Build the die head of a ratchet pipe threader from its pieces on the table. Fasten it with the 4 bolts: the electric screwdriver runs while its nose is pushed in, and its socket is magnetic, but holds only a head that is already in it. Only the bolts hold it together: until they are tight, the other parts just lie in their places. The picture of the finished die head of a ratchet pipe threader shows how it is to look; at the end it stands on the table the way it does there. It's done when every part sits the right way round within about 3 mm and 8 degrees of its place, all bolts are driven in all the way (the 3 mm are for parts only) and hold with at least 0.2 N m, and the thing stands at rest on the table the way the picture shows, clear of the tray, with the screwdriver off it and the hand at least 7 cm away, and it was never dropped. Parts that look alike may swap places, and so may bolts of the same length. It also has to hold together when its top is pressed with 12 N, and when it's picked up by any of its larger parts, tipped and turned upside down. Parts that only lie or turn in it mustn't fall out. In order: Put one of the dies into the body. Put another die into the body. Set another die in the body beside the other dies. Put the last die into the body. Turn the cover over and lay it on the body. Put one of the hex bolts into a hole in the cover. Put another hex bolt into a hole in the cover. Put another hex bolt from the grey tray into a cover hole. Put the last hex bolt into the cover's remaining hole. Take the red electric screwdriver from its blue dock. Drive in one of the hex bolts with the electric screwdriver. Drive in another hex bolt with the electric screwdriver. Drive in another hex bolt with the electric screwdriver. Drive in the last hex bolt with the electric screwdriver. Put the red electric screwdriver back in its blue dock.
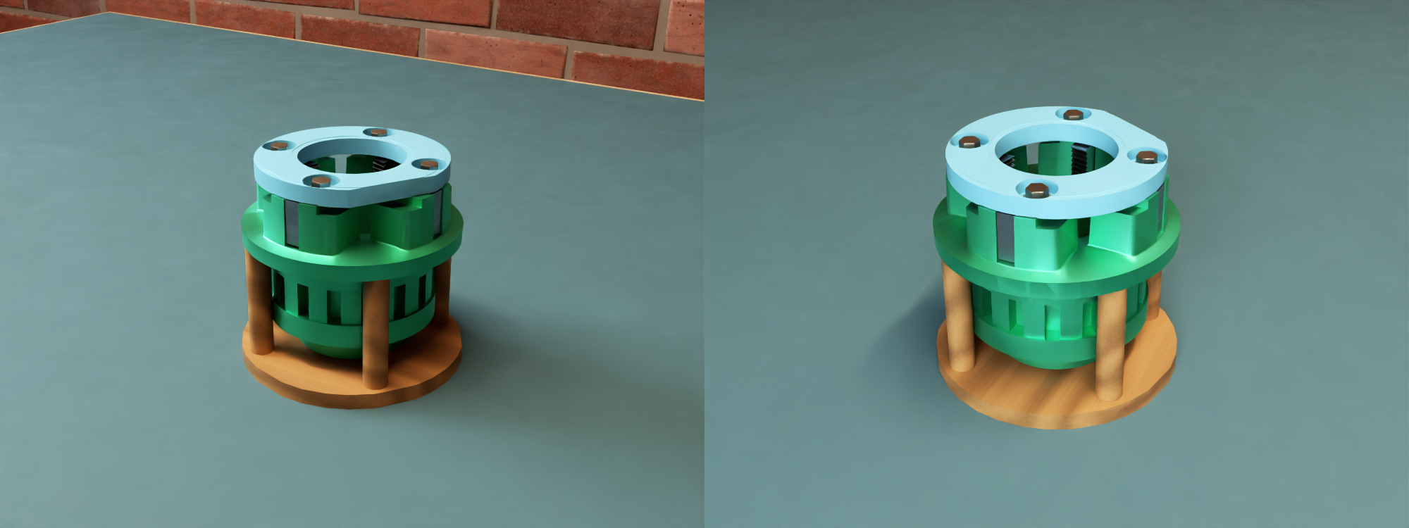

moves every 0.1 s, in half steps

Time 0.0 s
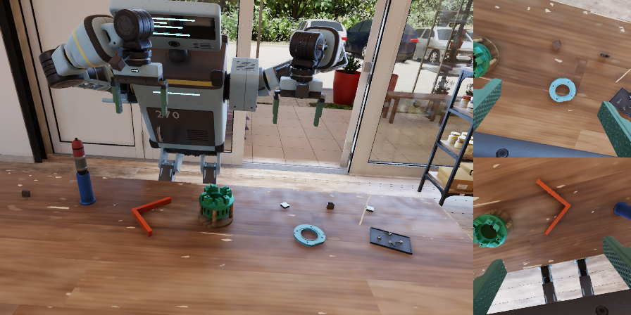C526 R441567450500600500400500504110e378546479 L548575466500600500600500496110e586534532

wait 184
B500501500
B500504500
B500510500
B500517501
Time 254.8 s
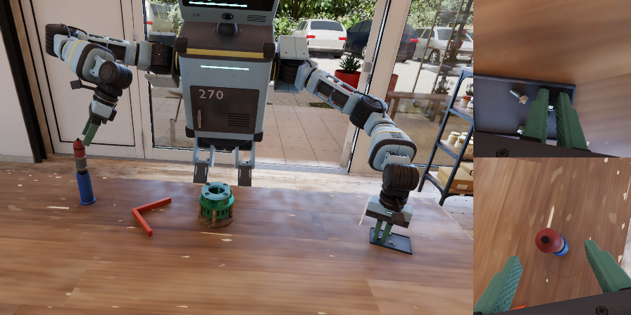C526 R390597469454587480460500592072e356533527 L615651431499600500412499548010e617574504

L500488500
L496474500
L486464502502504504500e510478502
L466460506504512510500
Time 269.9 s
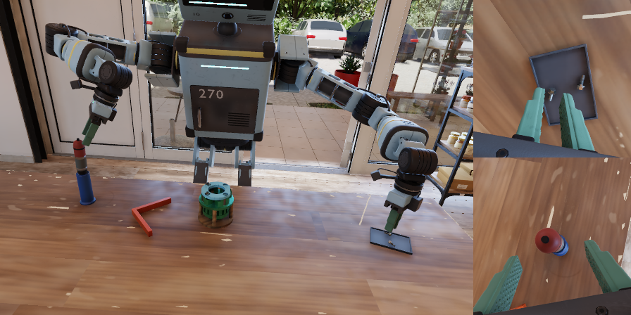C526 R390597469454587480460500592072e356533527 L622641430494600497576507565019e620573508

L502536498
L500522498
L500508498
hold
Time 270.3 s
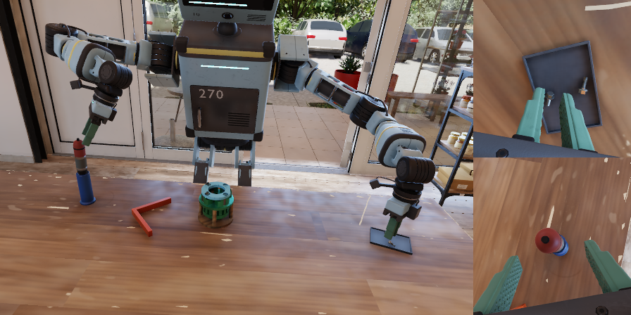C526 R390597469454587480460500592072e356533527 L622646429495600496576506565019e619575507

L498500500
hold
hold
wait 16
L500502500500500500503
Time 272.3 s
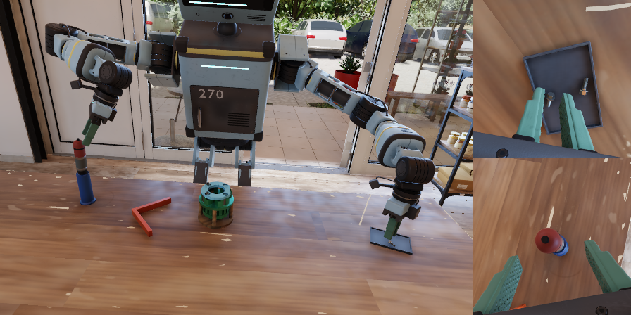C526 R390597469454587480460500592072e356533527 L622646429495600496576506565019e619575507

L500504500
L498508500500498500497
L498510500
L498510500
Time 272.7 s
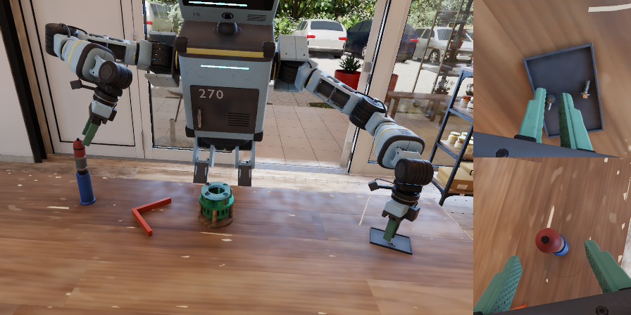C526 R390597469454587480460500592072e356533527 L622648429495600496575506566016e618576507

L500510500
L500512500
L500512500
L500510500
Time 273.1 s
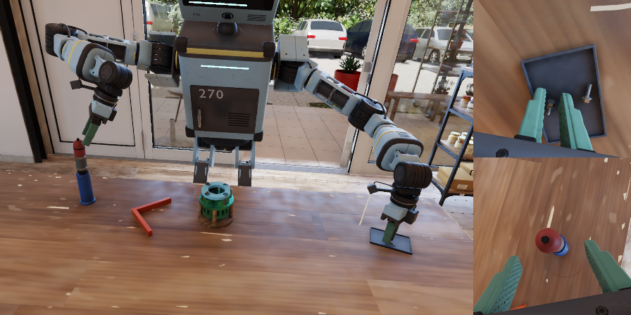C526 R390597469454587480460500592072e356533527 L621650429495600496575506565016e618577506

L500508500
hold
L500502500
hold
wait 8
